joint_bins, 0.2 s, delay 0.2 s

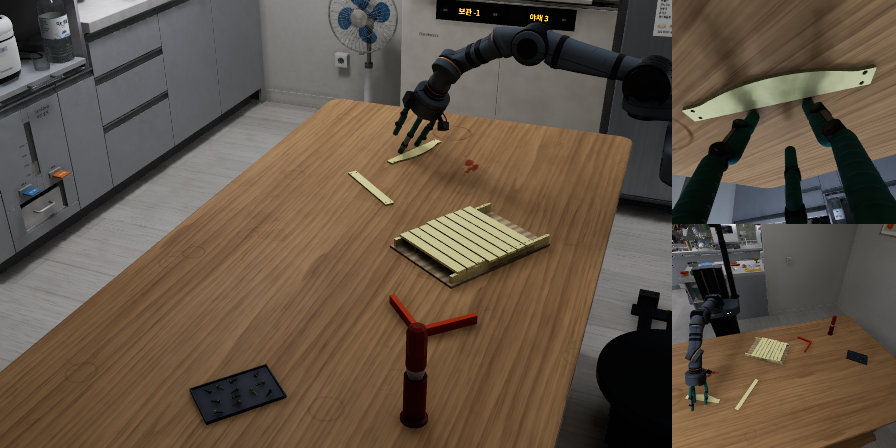R joints -10 18 73 48 -24 36 -13, 849 -100 26, 46 -19 -87, -6 97 -25, 66. Torso joints 703. Base. Camera 179 1920 945, 35 -80 -49, -92 -40 -2

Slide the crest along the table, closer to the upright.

124 133 124 136 128 123 131 130 128 128 128 128
